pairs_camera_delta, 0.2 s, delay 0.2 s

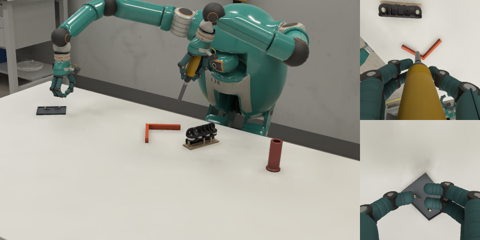R -456 -94 2002, -2 94 35, -44 30 -84, 13, tips 0 -17 128, 12 13 130, -12 13 130. L 30 -153 1732, -33 78 53, -78 9 -62, 22, tips 0 20 145, 12 -19 146, -12 -20 146. Base. Camera 772, 5 -92 -38

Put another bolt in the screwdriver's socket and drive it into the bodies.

R: position x=-43 y=+22 z=+37 rotation rx=+4.2 ry=-3.9 rz=+3.7 grip=+2 thumb thumb_x=+0 thumb_y=+0 thumb_z=+2 index index_x=+0 index_y=+2 index_z=+1 middle middle_x=+0 middle_y=+2 middle_z=+1 | L: position x=+0 y=-1 z=+0 grip=-15 thumb thumb_x=+0 thumb_y=-18 thumb_z=-8 index index_x=+0 index_y=+13 index_z=-5 middle middle_x=+0 middle_y=+15 middle_z=-6
